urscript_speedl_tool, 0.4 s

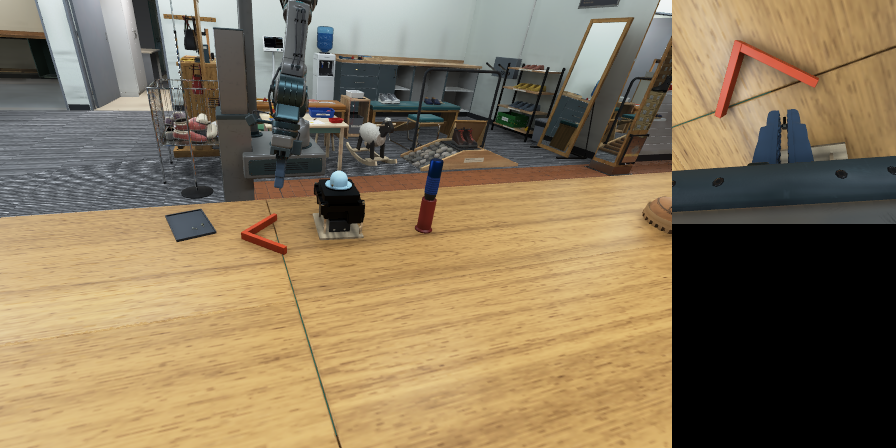R -127 336 839, -11 97 -22, 0 22 98, 6. Base. Camera 458, 3 47 88, 100 -6 0

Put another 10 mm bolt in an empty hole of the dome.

speedl(in_tool([-0.157, 0.046, -0.061, -0.18, -0.66, 0.73]), a=5)
rq_move(246)
set_base([0.000, 0.000, 0.000])
